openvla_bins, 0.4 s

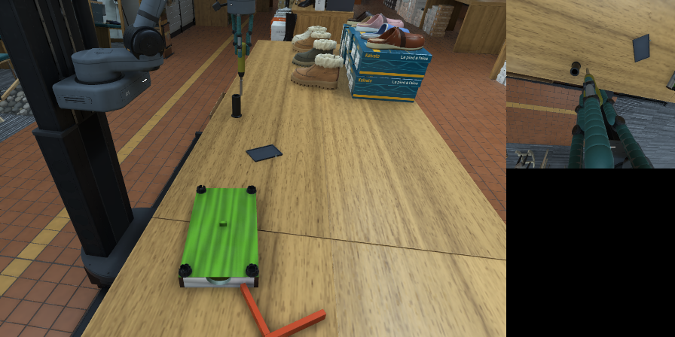R -45 -453 1210, -1 82 57, 75 39 -54, 34. Base. Camera 610, 2 -82 -57

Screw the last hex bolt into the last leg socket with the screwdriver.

157 173 84 127 151 143 49 128 128 128
